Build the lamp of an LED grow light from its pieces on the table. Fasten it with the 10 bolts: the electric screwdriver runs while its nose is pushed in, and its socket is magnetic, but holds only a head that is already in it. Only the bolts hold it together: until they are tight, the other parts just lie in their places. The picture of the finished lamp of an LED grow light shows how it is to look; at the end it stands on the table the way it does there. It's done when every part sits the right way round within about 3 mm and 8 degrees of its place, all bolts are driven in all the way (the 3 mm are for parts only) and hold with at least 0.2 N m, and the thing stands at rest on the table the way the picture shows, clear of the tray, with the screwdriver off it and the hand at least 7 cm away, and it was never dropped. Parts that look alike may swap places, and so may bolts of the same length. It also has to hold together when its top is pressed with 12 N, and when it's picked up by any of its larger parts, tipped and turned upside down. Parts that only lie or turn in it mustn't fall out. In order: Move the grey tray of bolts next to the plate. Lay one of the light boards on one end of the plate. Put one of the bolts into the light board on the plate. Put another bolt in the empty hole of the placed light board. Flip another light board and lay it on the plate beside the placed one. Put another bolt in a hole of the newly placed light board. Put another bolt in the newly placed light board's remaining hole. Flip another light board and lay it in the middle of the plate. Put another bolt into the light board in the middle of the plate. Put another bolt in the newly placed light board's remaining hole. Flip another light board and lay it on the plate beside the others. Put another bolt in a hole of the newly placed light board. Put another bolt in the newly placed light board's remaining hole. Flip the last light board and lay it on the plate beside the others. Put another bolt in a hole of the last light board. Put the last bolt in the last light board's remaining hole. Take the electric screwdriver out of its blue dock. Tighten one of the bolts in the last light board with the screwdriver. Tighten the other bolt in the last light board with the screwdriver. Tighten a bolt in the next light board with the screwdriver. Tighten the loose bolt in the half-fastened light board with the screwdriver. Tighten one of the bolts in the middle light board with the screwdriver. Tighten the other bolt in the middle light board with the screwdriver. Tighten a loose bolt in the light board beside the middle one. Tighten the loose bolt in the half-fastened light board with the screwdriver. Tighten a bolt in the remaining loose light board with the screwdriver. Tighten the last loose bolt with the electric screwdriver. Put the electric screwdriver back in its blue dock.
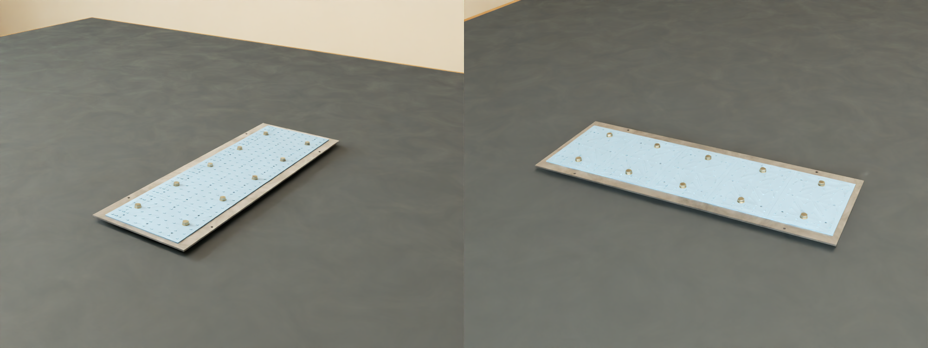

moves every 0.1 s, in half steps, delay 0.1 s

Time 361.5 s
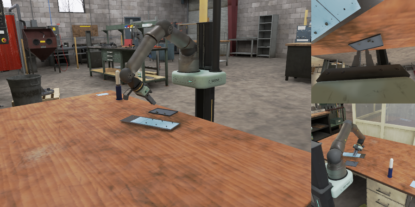C515 R498595603563572529456503590013e511492632

R514504519507560479500
R514504517502560479500
R514502517501562478500
R513504516497562477500
R511506515494560478500
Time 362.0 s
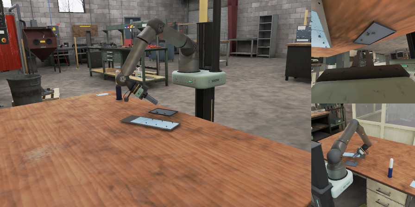C515 R502596607582556486515503599013e499489643

R509508515493558480500e463492541
R506510511494554482500
R502514510496546485500
R501518509496532489500
R501518507497520492500
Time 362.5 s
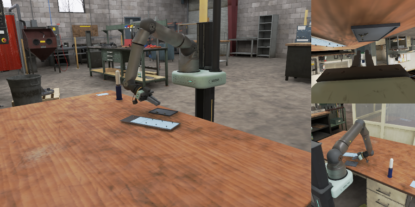C515 R503599610574541447558502581013e489489653

R501514503
R500510500
hold
hold
hold
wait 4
